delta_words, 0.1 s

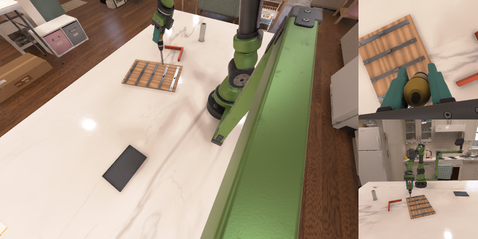R -107 350 676, -37 91 17, 44 1 90, 33. Camera 530, 0 87 50, 100 0 0

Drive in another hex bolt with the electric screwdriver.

R left 7 down 1 away 2 tipaway 0 close 10
